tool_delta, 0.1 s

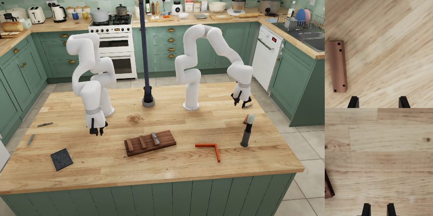R -394 861 950, 1 100 0, -100 1 -7, 18. L 518 920 1270, 1 100 0, -83 0 55, 44. Camera 1028, -2 60 80, 100 3 0

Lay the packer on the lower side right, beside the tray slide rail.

R500500500 L498495502500500500496
